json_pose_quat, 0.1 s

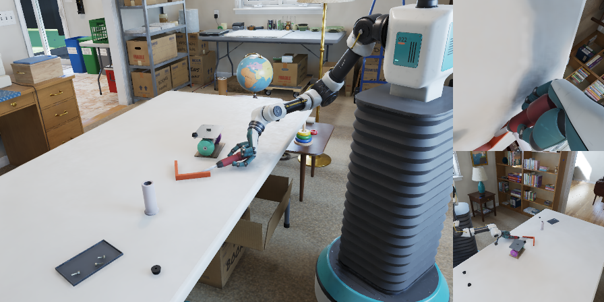R 521 -393 38, 94 -23 -26, 3 81 -59, 23, tips 16 31 123, 23 68 125, 7 70 125, -10 43 56, -22 42 51. Base. Camera 1284 648 682, -52 -74 -43, -81 59 -4
{"arm": {"position": [0.521, -0.393, 0.038], "rotation": [0.548, -0.164, 0.778, -0.261], "gripper": 0.023, "thumb": [0.016, 0.031, 0.123], "index": [0.023, 0.068, 0.125], "middle": [0.007, 0.070, 0.125], "ring": [-0.010, 0.043, 0.056], "little": [-0.022, 0.042, 0.051]}, "base": [0.000, 0.000, 0.000]}

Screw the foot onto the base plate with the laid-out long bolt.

{"arm": {"position": [0.525, -0.397, 0.038], "rotation": [0.548, -0.167, 0.778, -0.259], "gripper": 0.008, "thumb": [0.016, 0.047, 0.117], "index": [0.022, 0.059, 0.123], "middle": [0.006, 0.060, 0.121], "little": [-0.021, 0.041, 0.051]}}
